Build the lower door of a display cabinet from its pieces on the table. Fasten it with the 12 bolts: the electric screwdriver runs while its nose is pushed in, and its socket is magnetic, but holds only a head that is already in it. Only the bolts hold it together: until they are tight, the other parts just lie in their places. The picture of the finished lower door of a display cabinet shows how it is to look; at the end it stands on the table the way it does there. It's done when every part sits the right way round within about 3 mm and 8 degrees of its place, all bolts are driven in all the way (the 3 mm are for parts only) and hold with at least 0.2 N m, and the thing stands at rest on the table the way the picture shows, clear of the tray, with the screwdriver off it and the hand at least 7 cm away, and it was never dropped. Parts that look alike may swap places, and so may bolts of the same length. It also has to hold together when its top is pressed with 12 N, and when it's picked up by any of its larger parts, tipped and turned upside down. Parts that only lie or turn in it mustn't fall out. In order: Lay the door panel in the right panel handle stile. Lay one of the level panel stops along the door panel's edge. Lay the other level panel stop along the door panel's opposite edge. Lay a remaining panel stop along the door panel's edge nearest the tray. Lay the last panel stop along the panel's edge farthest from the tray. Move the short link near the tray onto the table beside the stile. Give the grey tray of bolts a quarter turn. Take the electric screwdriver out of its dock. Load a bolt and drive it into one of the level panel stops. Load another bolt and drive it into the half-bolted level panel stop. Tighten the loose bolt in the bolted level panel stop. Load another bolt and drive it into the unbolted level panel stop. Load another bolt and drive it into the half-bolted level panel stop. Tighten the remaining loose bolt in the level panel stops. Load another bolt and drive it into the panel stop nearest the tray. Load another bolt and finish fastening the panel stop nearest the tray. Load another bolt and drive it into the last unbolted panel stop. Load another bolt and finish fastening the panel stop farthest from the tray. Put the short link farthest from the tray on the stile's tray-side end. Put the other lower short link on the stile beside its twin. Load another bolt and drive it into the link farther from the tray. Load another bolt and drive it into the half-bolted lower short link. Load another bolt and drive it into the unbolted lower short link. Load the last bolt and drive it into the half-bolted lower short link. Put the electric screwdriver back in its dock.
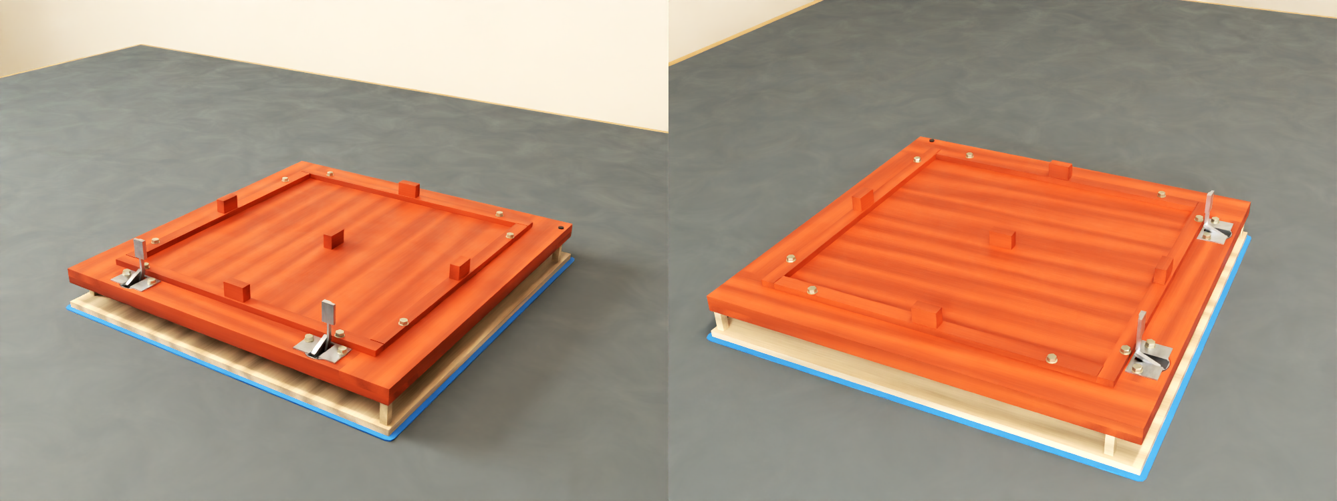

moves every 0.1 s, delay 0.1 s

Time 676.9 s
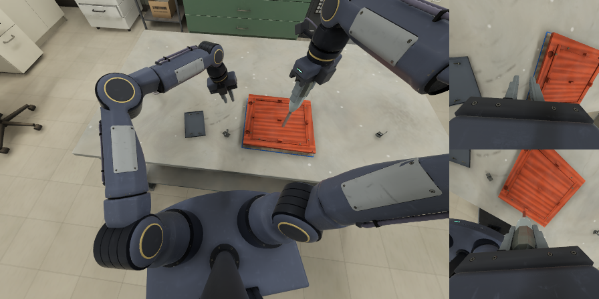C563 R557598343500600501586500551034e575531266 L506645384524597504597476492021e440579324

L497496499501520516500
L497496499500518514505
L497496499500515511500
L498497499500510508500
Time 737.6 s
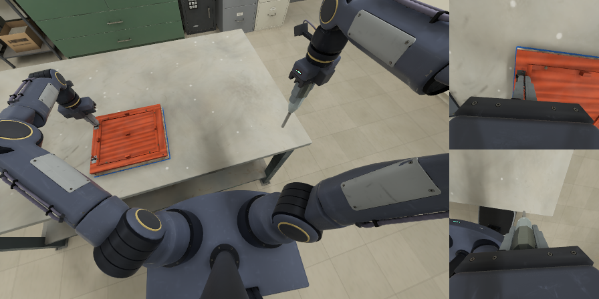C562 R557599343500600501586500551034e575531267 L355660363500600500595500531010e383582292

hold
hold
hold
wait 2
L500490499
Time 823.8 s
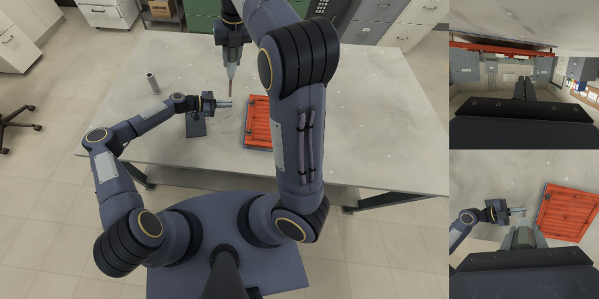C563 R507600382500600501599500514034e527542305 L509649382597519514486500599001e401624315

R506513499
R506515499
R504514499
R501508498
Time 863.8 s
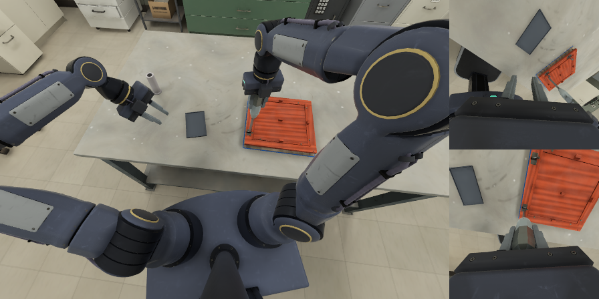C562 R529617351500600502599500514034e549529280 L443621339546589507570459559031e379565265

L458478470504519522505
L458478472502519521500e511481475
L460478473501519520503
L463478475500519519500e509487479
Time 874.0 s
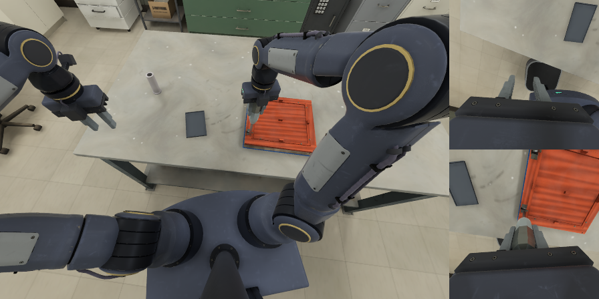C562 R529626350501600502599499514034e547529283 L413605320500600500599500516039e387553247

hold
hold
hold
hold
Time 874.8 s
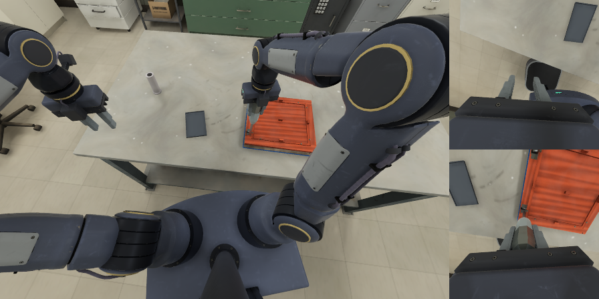C562 R529626350501600502599499514034e547529284 L413605320500600500599500516039e387553247

hold
hold
hold
hold
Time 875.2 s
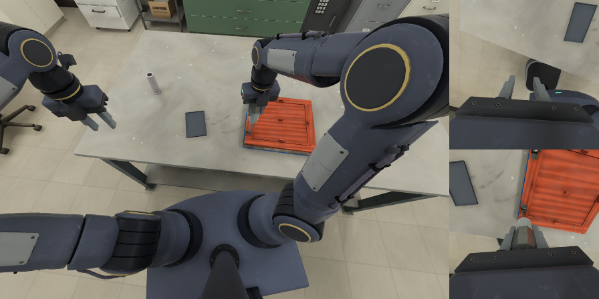C562 R529626350501600502599499515034e547529284 L413605320500600500599500516039e387553247

hold
hold
hold
R501501499
R501500499
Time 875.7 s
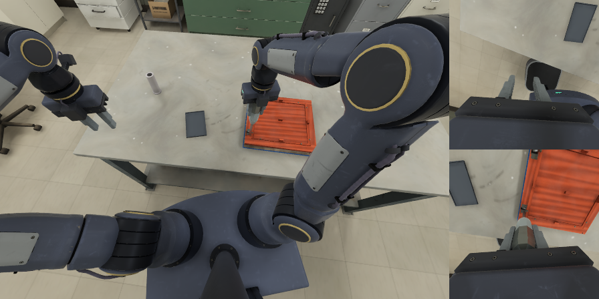C562 R529626350501600502599499514034e547529284 L413605320500600500599500516039e387553247

R501499499
R501498499
hold
hold
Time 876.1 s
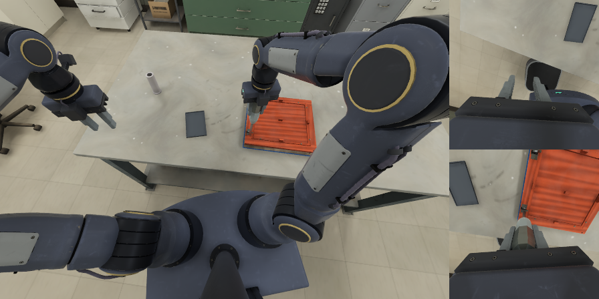C562 R529625350501600502599499514034e548529283 L413605320500600500599500516039e387553247

hold
hold
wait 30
R500496499
R500488499e500498496
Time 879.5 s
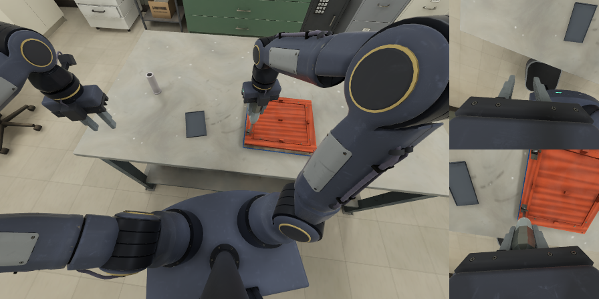C562 R529625350501600502599499514034e548529283 L414605320500600500599500516039e387553247

R500477499
R501468499
R503463500
R505460503
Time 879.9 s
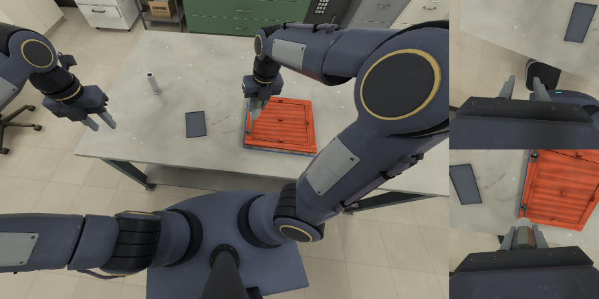C562 R530615350500600502599500514034e552528278 L414605320500600500599500516039e386553247

R511465509
R520475517
R528486524
R533493529
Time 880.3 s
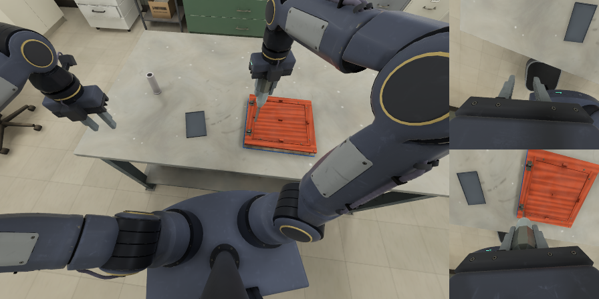C562 R536603356500600502599500514034e552529281 L413605320500600500599500516039e386553247

R535496532
R537498533
R536498532
R536498532
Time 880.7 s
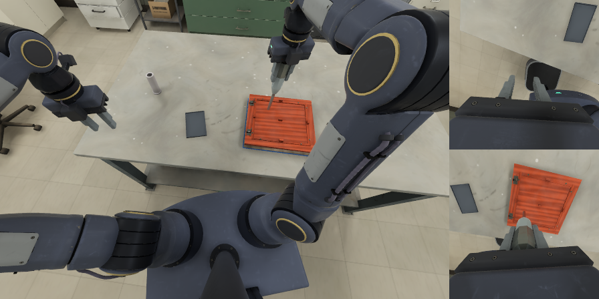C562 R553602371500600502599500514034e550532293 L413605320500600500599500516039e386553247

R537498532
R536499532
R536498532
R533498530
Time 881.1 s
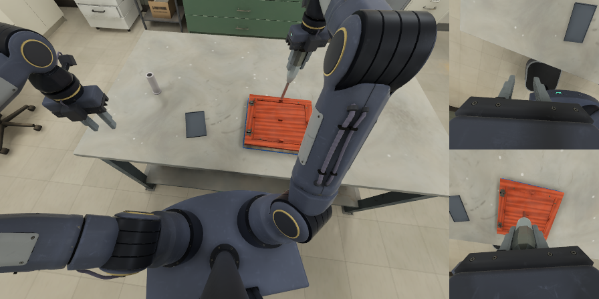C563 R569601386500600502599500514034e551541309 L413605320500600500599500516039e386553246

R529498526
R521498518
R513497511
R505497504
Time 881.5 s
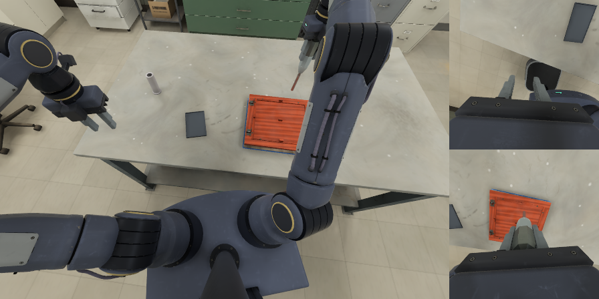C563 R578601395500600502599500514034e555549319 L413605320500600500599500516039e386553246

hold
hold
hold
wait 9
B501503502
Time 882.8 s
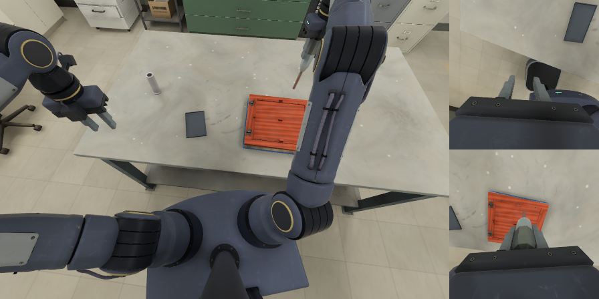C563 R578601395500600502599499514034e555550319 L413605320500600500599500516039e386553246

B505513508
B510526517
B515539525
B518548530
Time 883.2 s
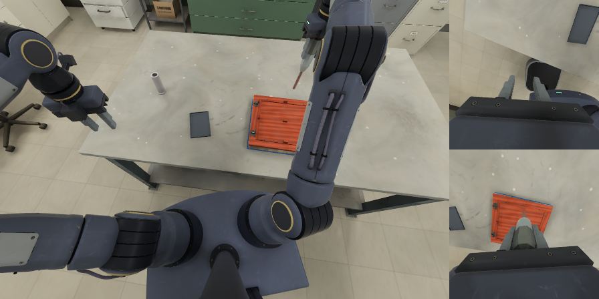C562 R578601395500600502599500514034e554550320 L413605320499600500599500516039e385553247

B519553533
B520555535
B519553535
B518550532
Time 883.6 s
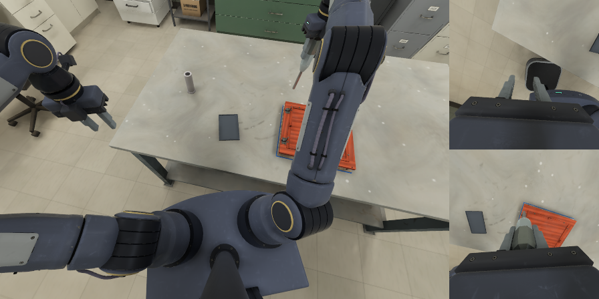C563 R578601395500600502599499514034e551550321 L413605320500600500599500516039e383553245

B515540526
B511528518
B506515510
B504508505
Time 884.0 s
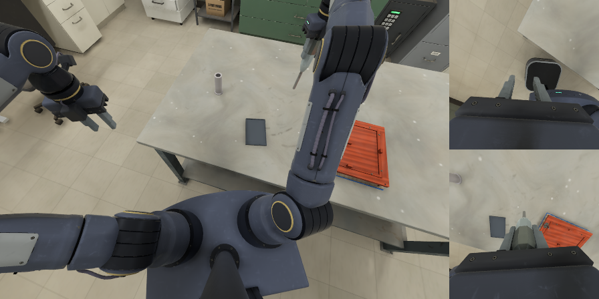C563 R579601395501600502599499514034e556550319 L414605319500600500599500516039e387553246

B508512509
B515524517
B523535525
B528543531
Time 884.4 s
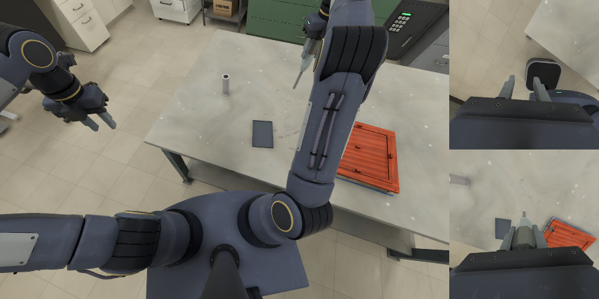C562 R578601395500600502599500514034e554550320 L413605320500600500599500516039e385553247

B530548534
B531551536
B530548535
B527543531
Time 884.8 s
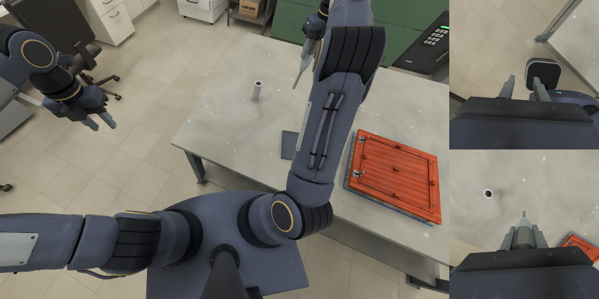C563 R578601395500600502599499514034e552550321 L414605320500600500599500516039e384553246

B522534525
B515524517
B508513510
hold
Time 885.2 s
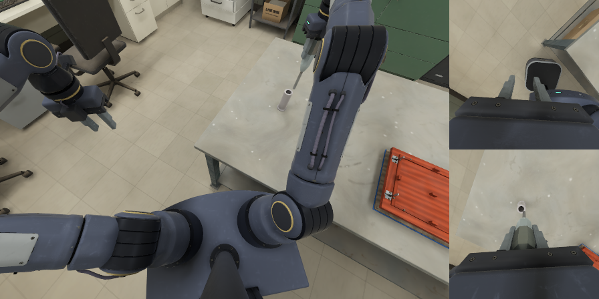C563 R579601395501600502599499514034e556550319 L414605319500600500599500516039e387553246

hold
hold
hold
hold
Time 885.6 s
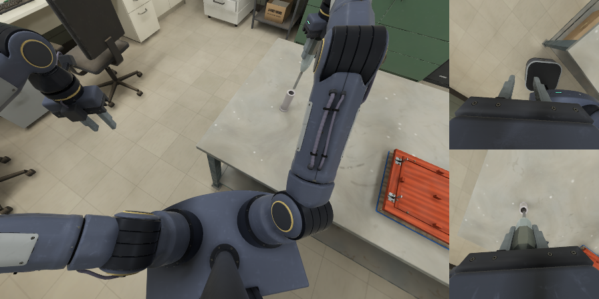C563 R578601395500600502599499514034e555550319 L413605320500600500599500516039e386553246

hold
hold
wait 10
R500501499
R500509500
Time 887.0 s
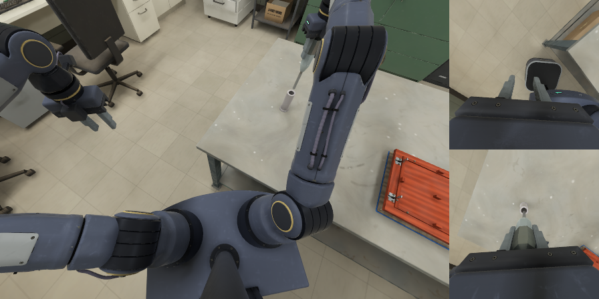C563 R578601395500600502599499514034e555550319 L413605320500600500599500516039e386553246

R499516500
R500516500
R500514500
R500513499
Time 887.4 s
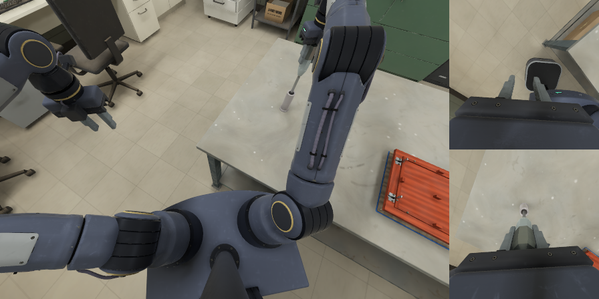C563 R578608396500600502599499514034e555550320 L413605320500600500599500516039e386553246

R500513498
R500518499
R500524499
R500529499
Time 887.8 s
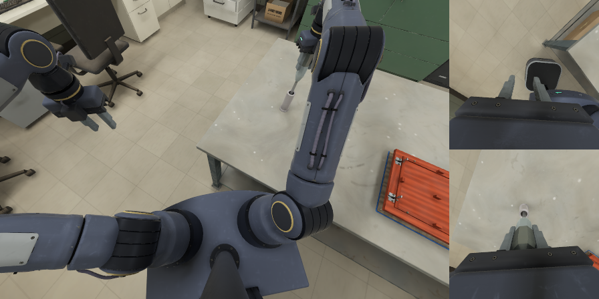C563 R578618396500600502599499514034e555550320 L413605320500600500599500516039e386553246

R500529499
R501525499
R501519499
R501513498
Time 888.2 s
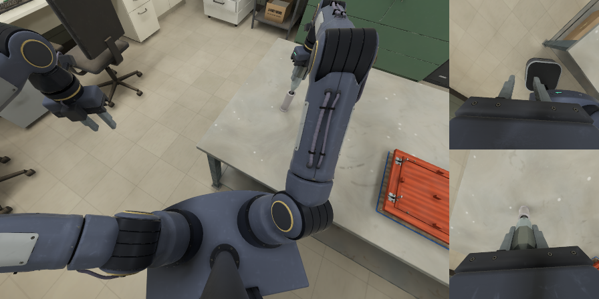C563 R578629396500600502599499514034e554552322 L413605320500600500599500516039e386553246

R500508498
R500506499
R500505499
R501502500
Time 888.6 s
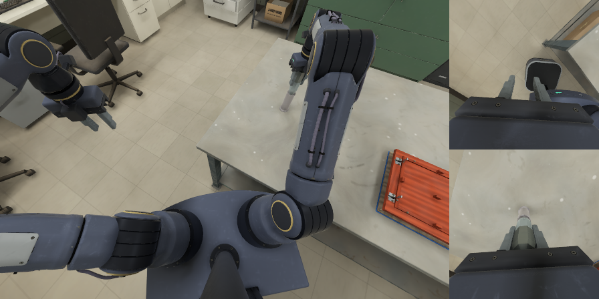C562 R578633396500600502599500514034e555553323 L414605320500600500599500516039e386553246

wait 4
R501502500501500500528
hold
hold
hold
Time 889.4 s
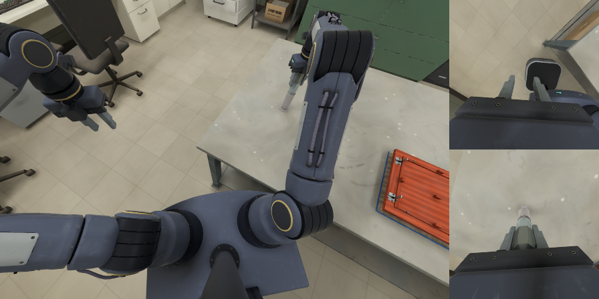C562 R578633396500600502599500514035e555553323 L413605320500600500599500516039e386553247

hold
R500499499
hold
hold
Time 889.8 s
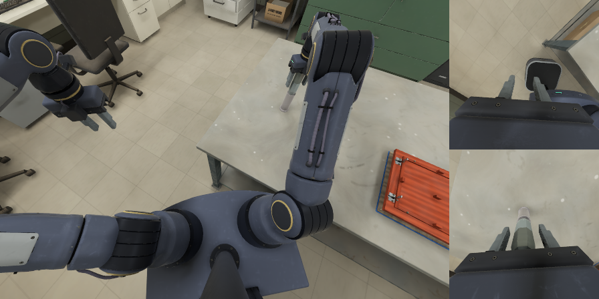C563 R578634396500600502599500514062e555553323 L413605320500600500599500516039e386553246

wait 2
R500497499
R500488499
R500479499
R501473499
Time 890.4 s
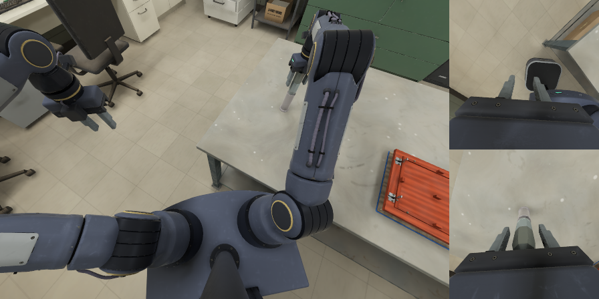C563 R578629396500600502599500514062e555552322 L413605320500600500599500516039e386553246

R501469500
R500468500e497498498
R500469499
R500469499
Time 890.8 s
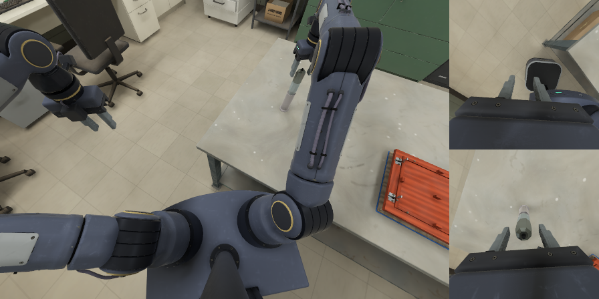C563 R578616396500600502599500514062e554550320 L414605320500600500599500516039e386553246

R501469499
R500475499
R500482499
R500491499
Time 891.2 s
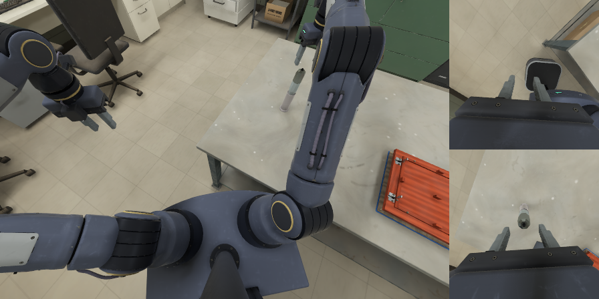C562 R578605396500600502599500514062e555550320 L413605320500600500599500516039e386553246

hold
hold
hold
hold
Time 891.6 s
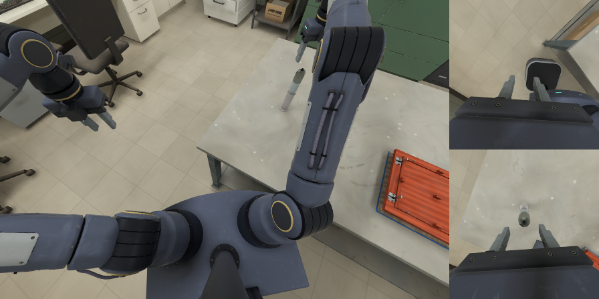C563 R578605396500600502599500514062e555550320 L413605320500600500599500516039e386553246

hold
hold
hold
hold
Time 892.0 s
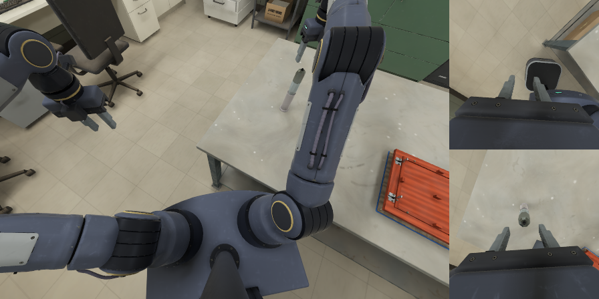C563 R578605396500600502599500514062e555550320 L413605320500600500599500516039e386553246

hold
hold
hold
hold
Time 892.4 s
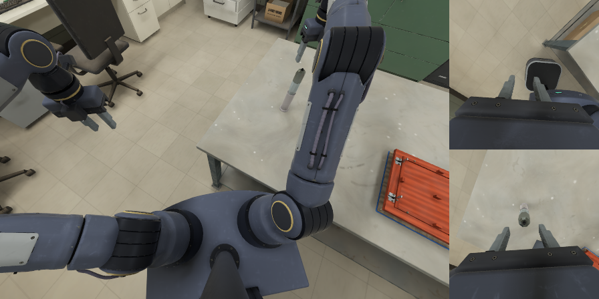C563 R578605396500600502599500514062e555550320 L413605320500600500599500516039e386553246

done
